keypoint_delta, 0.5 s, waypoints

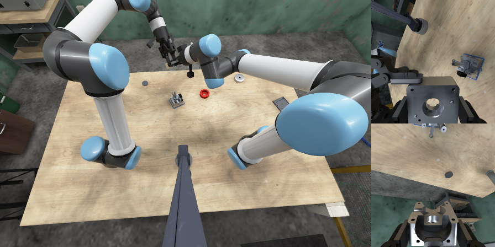R -55 547 583, -54 71 46, -77 -19 -61, 60. L -81 556 613, 36 67 -65, -52 72 46, 62. Camera 839, 0 92 38, 100 0 0

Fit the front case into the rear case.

R500499500514503510488496489 L500500500505493495495505504
